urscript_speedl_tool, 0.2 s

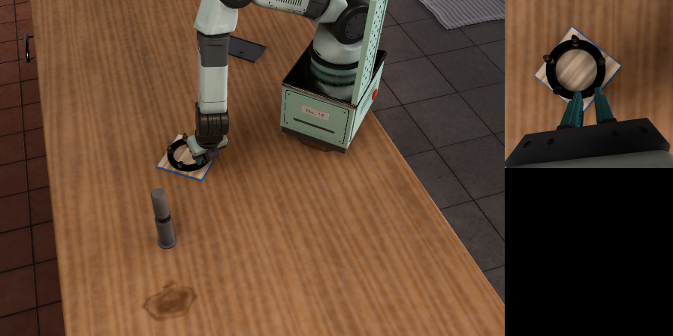R -131 1120 1029, -17 93 33, 88 -1 47, 24. Camera 1928, 0 75 66, 100 0 0

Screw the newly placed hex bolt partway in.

speedl(in_tool([0.025, 0.002, 0.005, 0.16, -0.84, -0.55]), a=5)
rq_move(191)
